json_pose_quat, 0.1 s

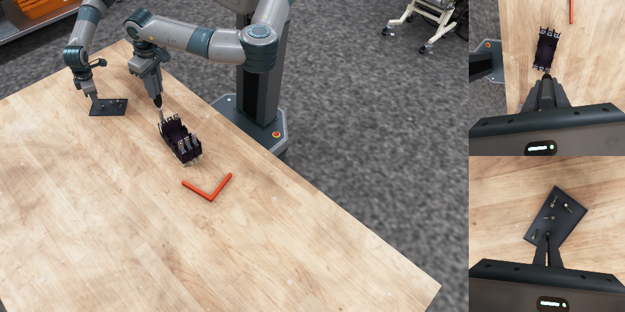R 696 -181 15, 0 0 -100, 32 95 0, 5. L 591 158 261, -1 -5 -100, 97 26 -2, 29. Base. Camera 1005 968 1083, -41 -42 -81, -72 70 0
{"right": {"position": [0.696, -0.181, 0.015], "rotation": [0.001, -0.164, -0.986, 0.001], "gripper": 0.005}, "left": {"position": [0.591, 0.158, 0.261], "rotation": [0.012, 0.609, 0.793, -0.021], "gripper": 0.029}, "base": [0.000, 0.000, 0.000]}

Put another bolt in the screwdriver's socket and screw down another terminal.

{"right": {"position": [0.696, -0.181, 0.014], "rotation": [0.002, -0.164, -0.986, 0.001], "gripper": 0.000}, "left": {"gripper": 0.000}}
